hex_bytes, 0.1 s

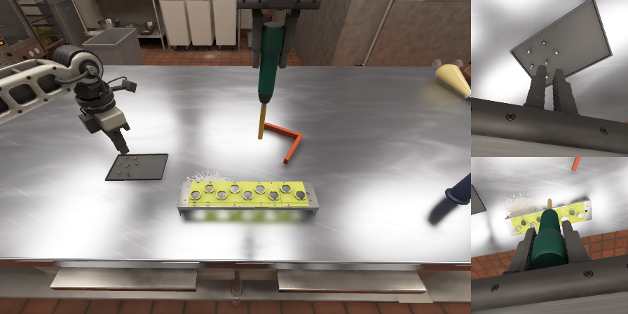R 57 130 362, -1 100 2, 100 1 0, 34. L -294 363 399, 0 100 0, 74 0 -67, 11. Base. Head 0 45. Camera 436, 0 71 71, 100 0 0

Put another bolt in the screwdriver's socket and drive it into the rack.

800800800800800800C6B8067F8809801800615E57800800800800800
